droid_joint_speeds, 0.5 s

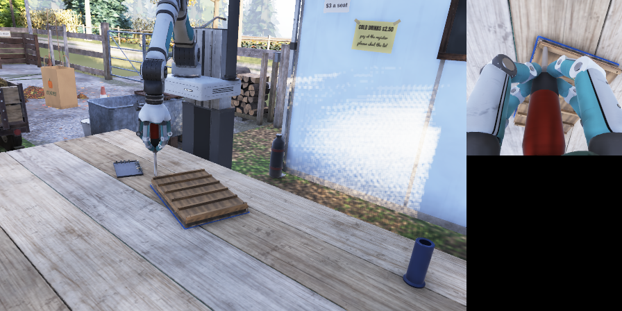R joints -38 44 89 -1 47 -87, 533 366 912, 1 -1 -100, -59 81 -1, 21, tips 0 -19 145, 18 -6 145, 11 15 145, -10 14 145, -17 -6 146. Torso joints 716. Base. Camera 1209 1268 1293, -73 -59 -34, -65 76 5

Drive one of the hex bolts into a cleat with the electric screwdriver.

[0.00, 0.00, 0.00, 0.00, 0.00, 0.00, 0.96, 0.000, 0.000, 0.000, 0.000, 0.000, 0.000, 0.000, 0.000, 0.000, 0.000, 0.000, 0.000, 0.000, 0.000, 0.000, 0.000, 0.000, 0.000, 0.000]
